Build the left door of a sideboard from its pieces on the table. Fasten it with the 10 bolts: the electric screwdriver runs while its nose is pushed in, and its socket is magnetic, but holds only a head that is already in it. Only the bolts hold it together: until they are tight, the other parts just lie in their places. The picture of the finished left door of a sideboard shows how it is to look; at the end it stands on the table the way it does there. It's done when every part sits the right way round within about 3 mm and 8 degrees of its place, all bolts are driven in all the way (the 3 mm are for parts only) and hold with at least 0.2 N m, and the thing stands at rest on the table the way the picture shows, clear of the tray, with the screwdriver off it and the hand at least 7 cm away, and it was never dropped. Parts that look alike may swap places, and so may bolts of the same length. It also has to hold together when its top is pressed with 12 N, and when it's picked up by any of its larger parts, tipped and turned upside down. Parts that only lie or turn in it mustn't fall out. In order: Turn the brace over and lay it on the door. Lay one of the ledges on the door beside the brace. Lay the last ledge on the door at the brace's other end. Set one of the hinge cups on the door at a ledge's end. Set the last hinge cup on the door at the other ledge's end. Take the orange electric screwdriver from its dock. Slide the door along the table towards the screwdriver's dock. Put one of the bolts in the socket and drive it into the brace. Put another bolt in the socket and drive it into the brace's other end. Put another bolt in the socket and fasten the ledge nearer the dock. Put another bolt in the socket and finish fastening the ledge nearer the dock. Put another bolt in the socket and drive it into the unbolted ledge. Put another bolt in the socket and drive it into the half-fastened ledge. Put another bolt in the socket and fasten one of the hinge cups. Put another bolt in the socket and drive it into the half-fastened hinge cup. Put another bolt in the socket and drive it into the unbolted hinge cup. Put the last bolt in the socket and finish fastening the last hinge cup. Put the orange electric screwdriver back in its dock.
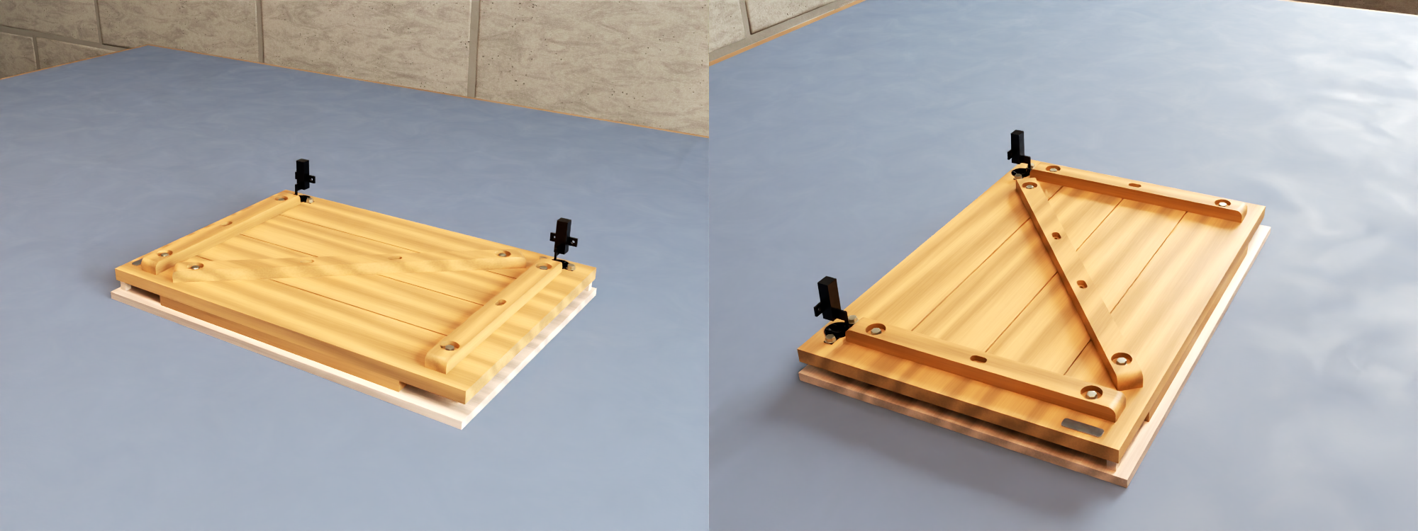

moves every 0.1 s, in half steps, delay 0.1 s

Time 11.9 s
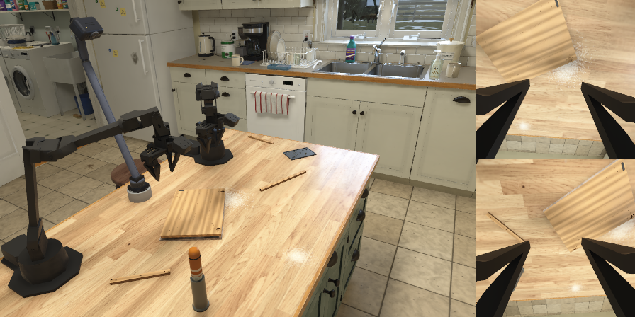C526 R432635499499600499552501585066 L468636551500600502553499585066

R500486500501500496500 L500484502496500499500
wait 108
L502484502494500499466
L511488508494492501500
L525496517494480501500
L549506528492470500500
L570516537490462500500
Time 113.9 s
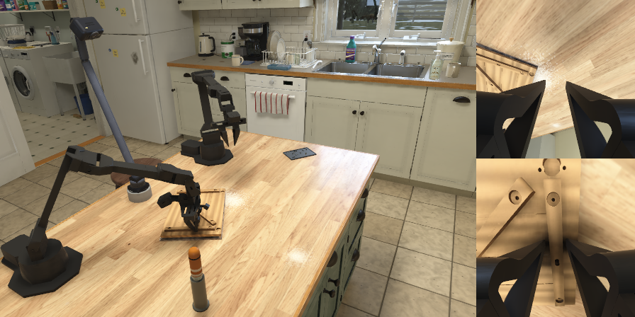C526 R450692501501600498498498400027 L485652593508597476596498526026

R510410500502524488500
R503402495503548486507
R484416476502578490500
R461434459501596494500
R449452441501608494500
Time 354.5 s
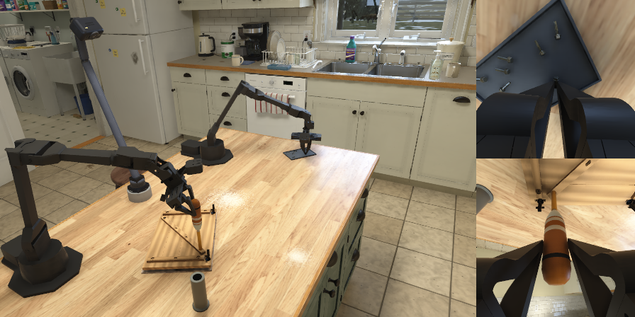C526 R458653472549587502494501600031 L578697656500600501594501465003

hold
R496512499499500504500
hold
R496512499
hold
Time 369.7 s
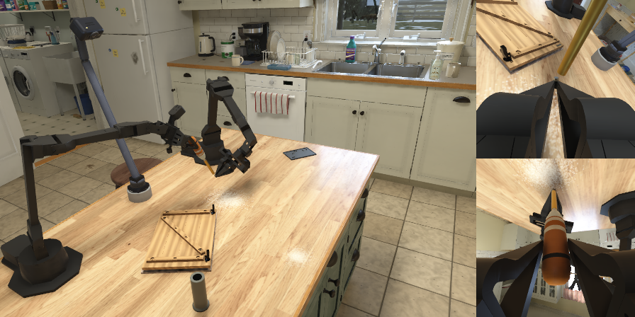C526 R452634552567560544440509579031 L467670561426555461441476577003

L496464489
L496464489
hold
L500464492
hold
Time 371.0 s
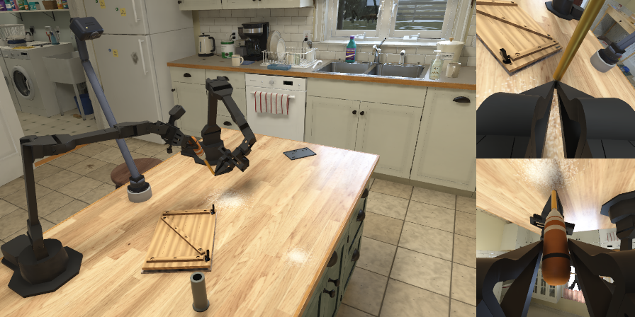C526 R452634552567560544440509579031 L466669560426556461441475577003

R506462489 L491466486487504495500
R507462487 L491464486479510492500
L489464485470516486500
L488464487465522483500
L488462487461524482500
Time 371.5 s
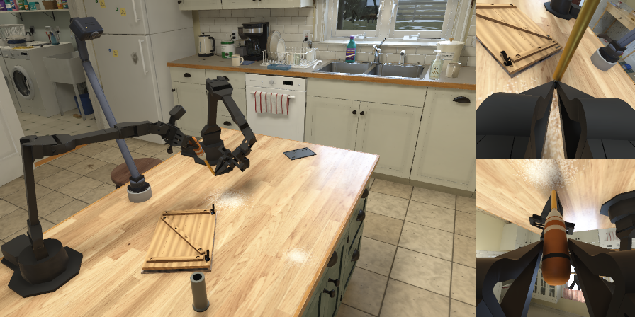C526 R453634552567560545439508579031 L466669560427556461444483581003

R506462491 L488460489461524482500
R503462495 L488460489466522485500
R503462496 L488460489472516488500
R502462498 L489460492479512492500
hold
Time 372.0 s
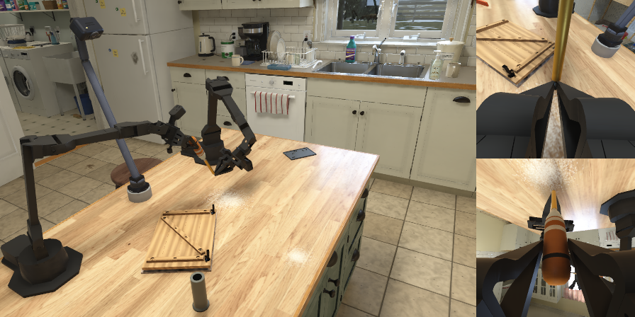C526 R452634552567559545440508579031 L466669560427556461454502589003

hold
hold
L490462490
hold
hold
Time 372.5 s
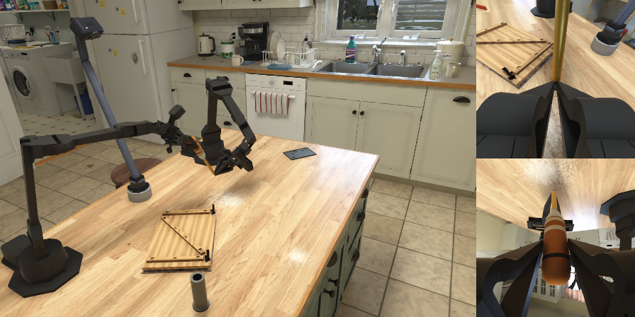C526 R452633552567559545440508579031 L466668560427556461455503589003

hold
hold
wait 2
R505464495
R505476497507508495500 L492464490490502498500
R504484499508516500500
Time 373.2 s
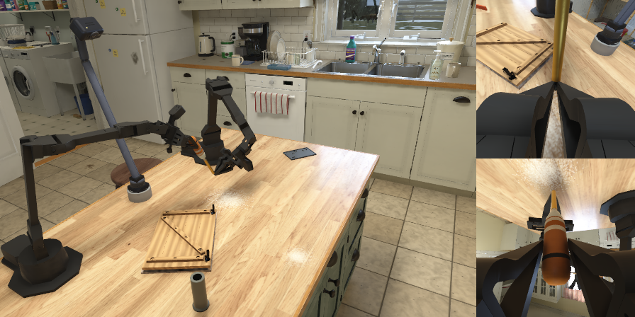C526 R452633552567559545440507580031 L466668560427556461455504589003

R504480501514526501500 L492464490492500498500
R505476503516532499500
R505474503518538500500
R503472505518540502500 L492464490490502498500
R503470505518540500500
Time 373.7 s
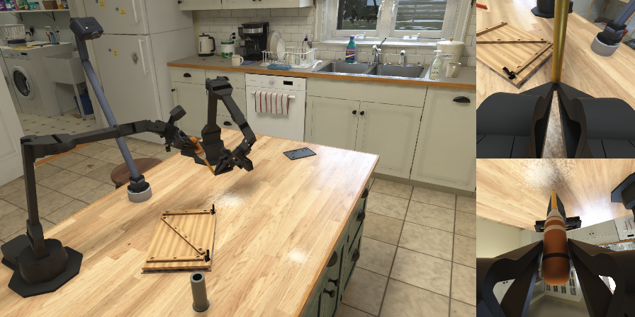C526 R453633551574559533462495593031 L466668560427556461455503589003

R501470504518540500500 L493466493
R501470504518540500500
R501470504518540502500
R502470502520540502500 L494466491
R502470502520542502500
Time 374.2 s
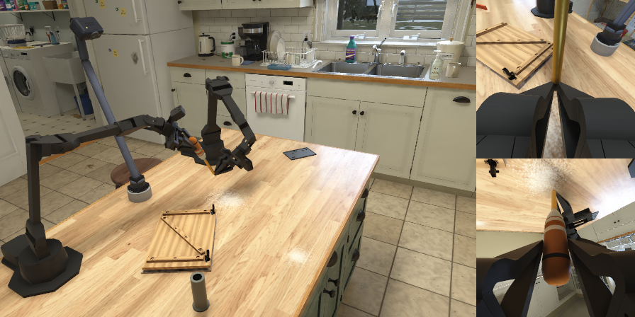C526 R453633551578559519489484598031 L466668560427556461455503589003

R502470502520542502500
R500470502520542502500
R500472500520542502500
R500472500520540502500
R500472500518534502500
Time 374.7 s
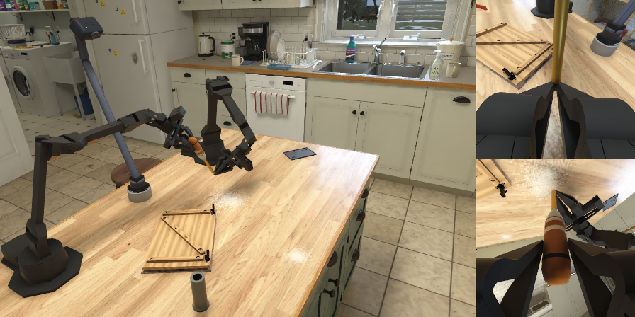C526 R453633551578563500523471593031 L466668560427556461455503589003

R500474500516528501500
hold
hold
hold
hold
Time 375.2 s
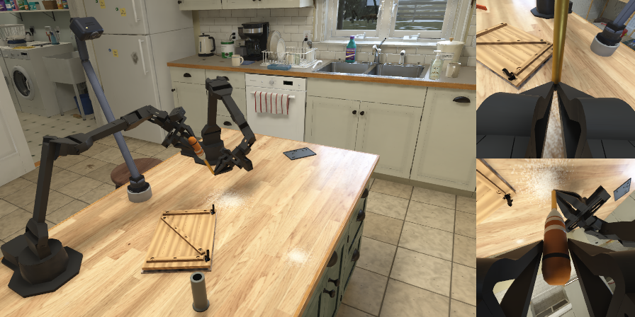C526 R453632551576565494535467588031 L466668560427556461455503589003

hold
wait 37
L495470493490500498512
L497470493492500498500
hold
hold
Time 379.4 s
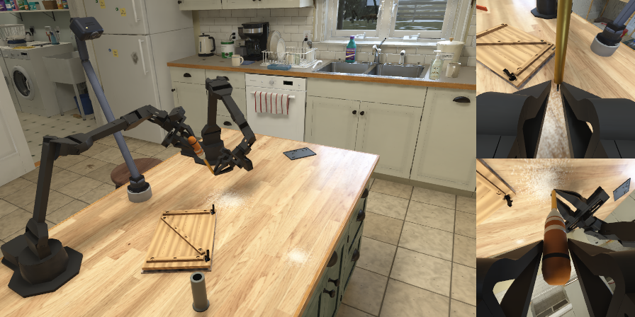C526 R452632551576565495535467588031 L466668560427556461455504589015

L499472494
L504484501496500499500
L511498508498500500500
L522506515500500500500
L529510518
L527508516
L522504511
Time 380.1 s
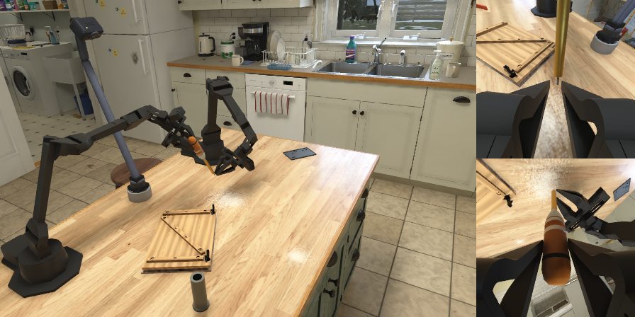C526 R452633551576565494535467588031 L469669562427556461455503589015

hold
L505496503
hold
hold
hold
hold
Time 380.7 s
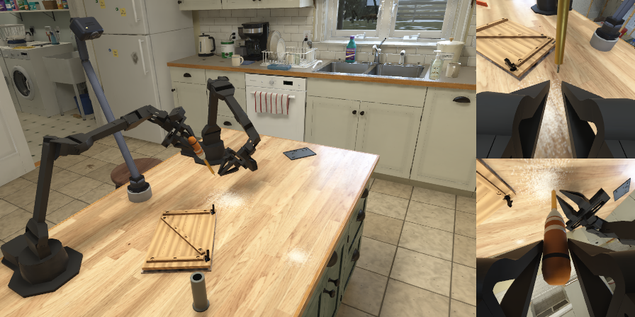C526 R452633551576565494535467588031 L471670563427556461455503589015

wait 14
R502474498
hold
hold
hold
hold
hold
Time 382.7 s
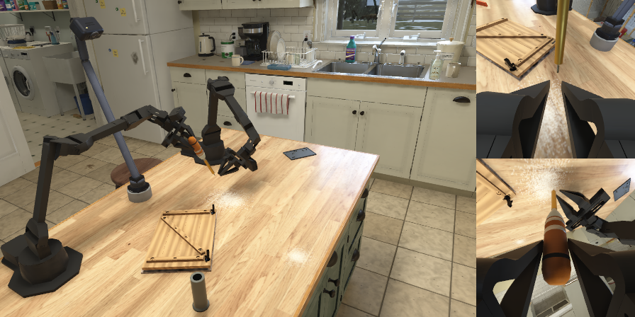C526 R452633551576565494535467588031 L471670563427556462455503589015

hold
hold
hold
hold
hold
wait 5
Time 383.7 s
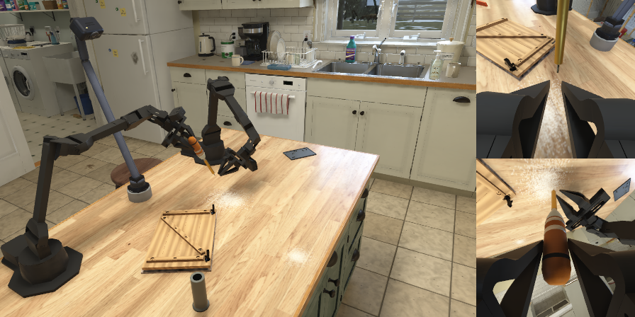C526 R452633551576565494535467588031 L471670563427556462455502589015

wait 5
R503474496 L504492501
R509468487500498500500 L515484507499496496500
R513466474495496503500 L529476518502490490497
R523470456490496508500 L550478537509482487500
R530476435488496510500 L570482557512478482497
R520464410490496510500 L587494575514474480500
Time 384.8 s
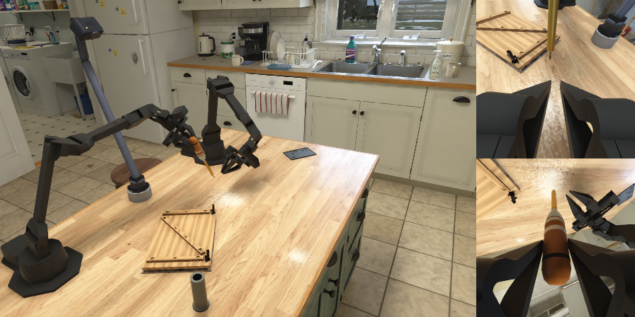C526 R455632546572569492533476591031 L477670568432561460449499586008

R510442390492494509500 L599500587514472480500
R503432376494492509500 L599500596516472481500
R506426373494490507500 L598500602518474483500
R511440378494490507500 L596500601520474484500
R511452384494490507500 L597500603519474486500
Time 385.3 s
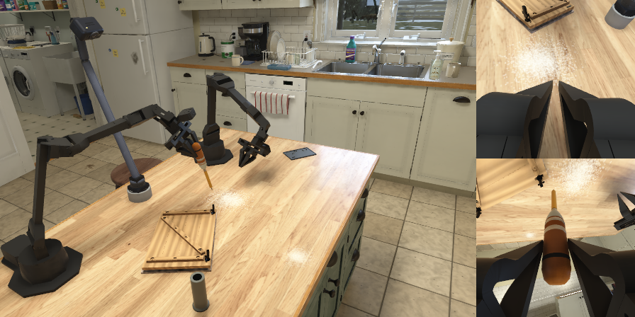C526 R458630525564576489528489595031 L497673587447574459434494574008

R509458385496488507500 L595500605519472486500
R505460387497488505500 L595502607521472486500
R503464386497488504500 L597502603522470484500
R503466386500488502500 L602500598520470482500
R502468390500488502500 L609498596520470480500
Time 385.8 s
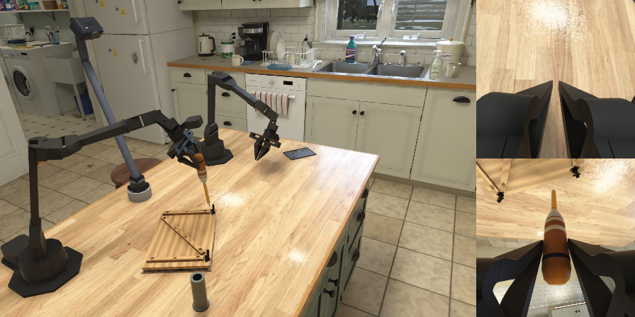C526 R461631502556582490520499598031 L515676609460584462419488558008

R502470392500488502500 L611498596520468480500
R500472392500488500500 L611504598520468484500
R498474391500486498500 L611508598522468484500
R495478393501488496500 L612508600521468486500
R494480401501488494500 L614508603522468484500
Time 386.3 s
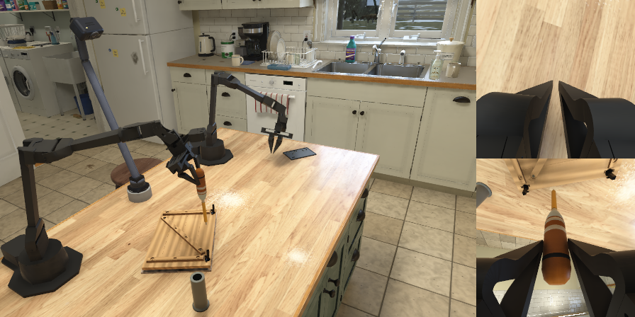C526 R463634480550586493510502600031 L536678629476592469408489537008

R489488416501488494500 L613508607521468486500
R486494436502488492500 L612506611524466484500
R483500456502492492500 L610506610523466486500
R483500472 L609506608523466486500
R483496482502498490500 L606510603523468486500
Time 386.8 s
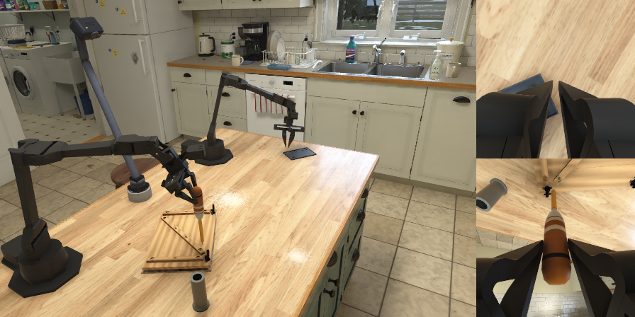C526 R461641467548587496503503600031 L556682651489597481401491512008

R486490489 L600512600523468486500
R489482492 L593516592523470486500
R493474493 L587518583521472488500
R495468493 L572522566519474488500
L556526546517478489500
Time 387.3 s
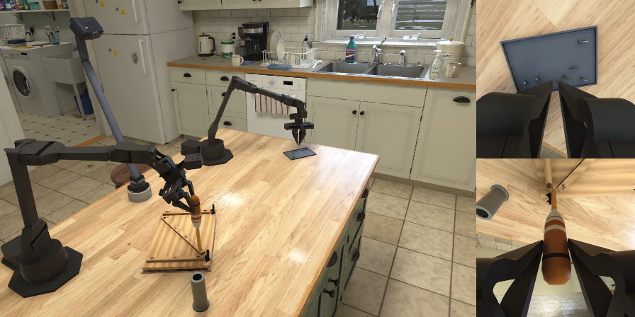C526 R459646465548587497502502600031 L571687667496600493400495492008

R497464495 L533524527512484492500
R497464495 L517520516509490496500
L511508508505494497500
L507500506
hold
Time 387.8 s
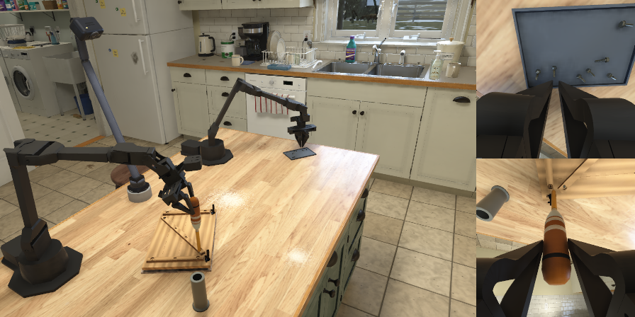C526 R459647464548587497502502600031 L575693672498600500402498482008

R498460498
hold
hold
hold
hold
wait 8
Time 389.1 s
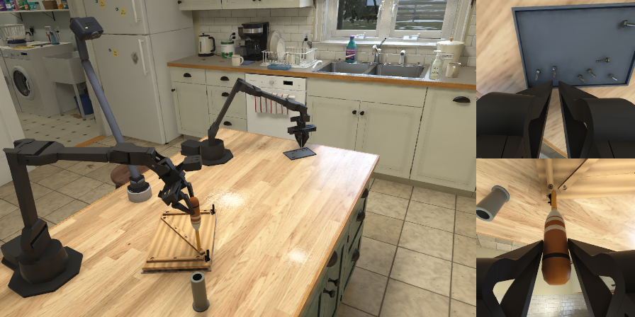C526 R459647464548587497502502600031 L575693672498600500402498482008

hold
hold
hold
hold
hold
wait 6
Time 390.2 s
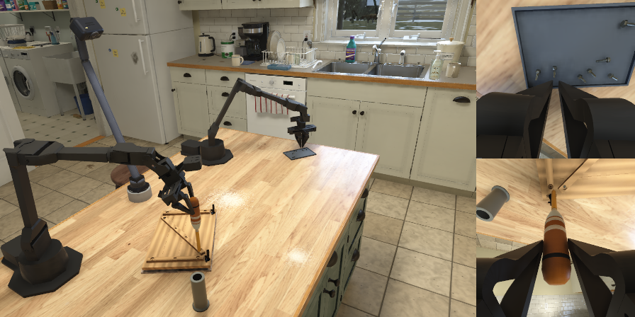C526 R459646464549587497502502600031 L575693672498600500402498482008

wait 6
R496462497 L507494497501500496500
R493466494 L508500491499504496500
R489470492 L509504486
R490470488 L509508484497506495500
R492470488 L508508483
R494470491 L506506489498504498500
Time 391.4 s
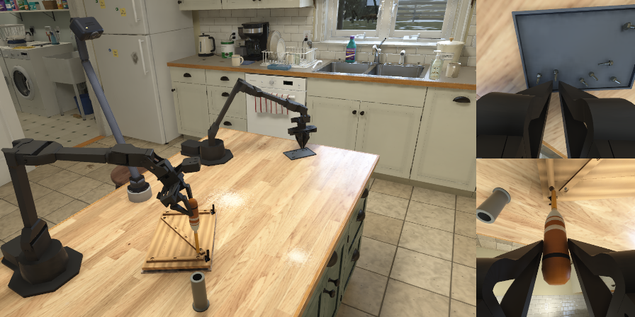C526 R457648463549587497502502600031 L576694671499600499401499483008

R495468495 L504506493
R496468497 L503506496
R498466500 L505504497
R498466500 L505502497
R500468500 L503500496500502498497
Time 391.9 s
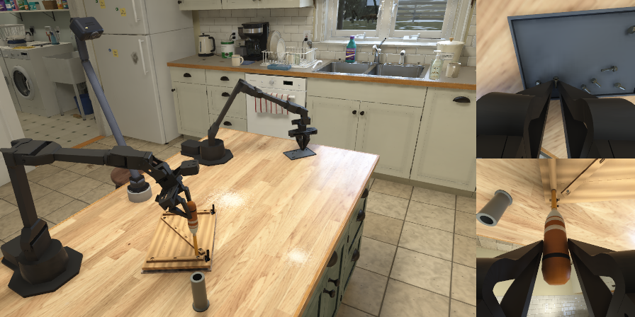C526 R457649463548587497502502600031 L576697670499600499401499484008

R500468500
R500468498 L503500496
R500470498
R500474498
R500478498
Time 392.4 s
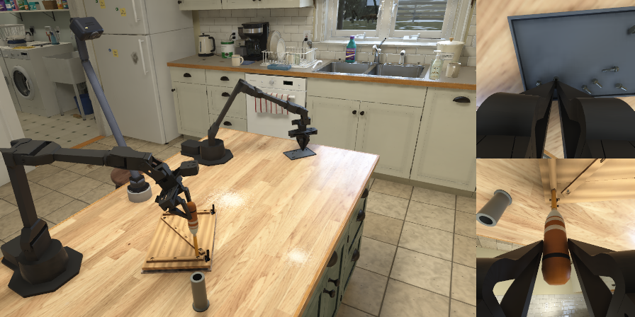C526 R457649463549587497502502600031 L577697670499600499401499484003

R500480498
R502482498
R502482500
hold
R502480500
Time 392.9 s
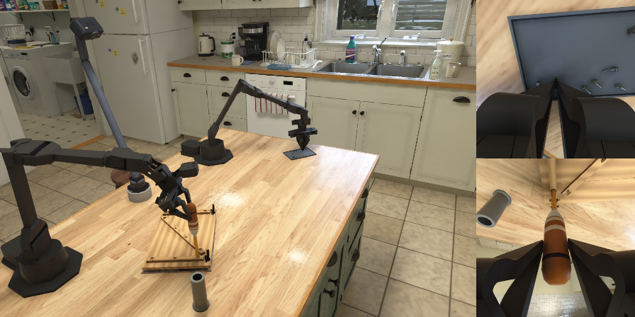C526 R457651463550587497502502600031 L577697670499600499401499484003

hold
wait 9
R502480500
R502484498499500496500
R502488498
R502492498500500498500
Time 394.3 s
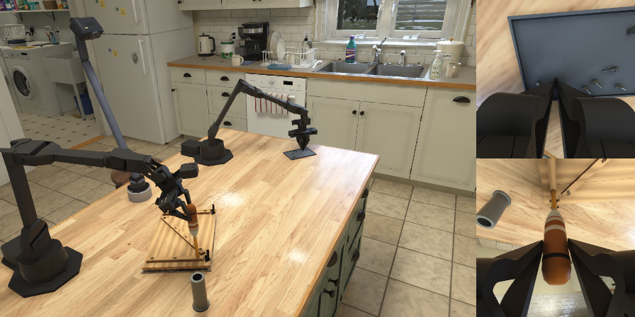C526 R456651463550587497502502600031 L577697670499600499401499484003

R502498498500500500500
R502504498500500502500
R502508498
R502512498499500504500
R500512500
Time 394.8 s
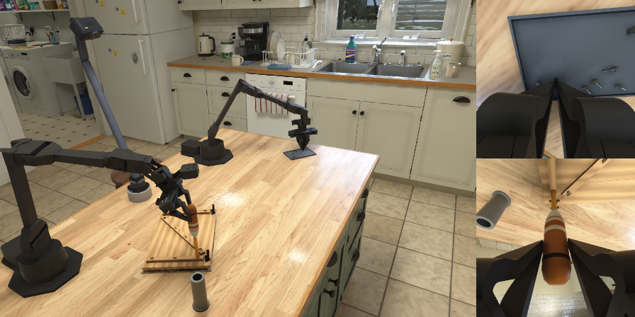C526 R457652463549587497502502600031 L577697670499600499401499484003

hold
hold
R498508498
hold
hold
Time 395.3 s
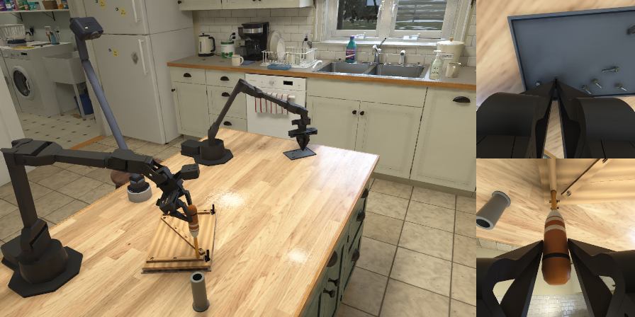C526 R457652463549587497502502600031 L577697670499600499401499484003

hold
hold
R498510498
hold
R496510497501500504500
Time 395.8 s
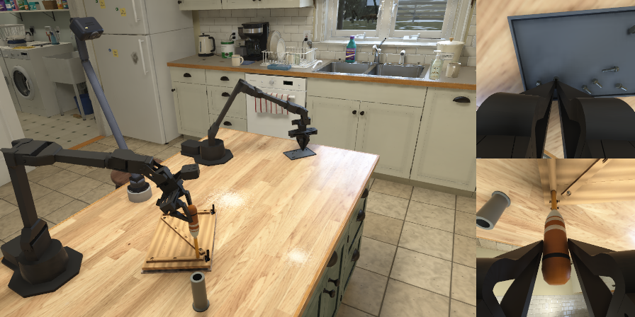C526 R457652463549587497502502600031 L577697670499600499401499484003

hold
R496510497
R496510497
hold
hold
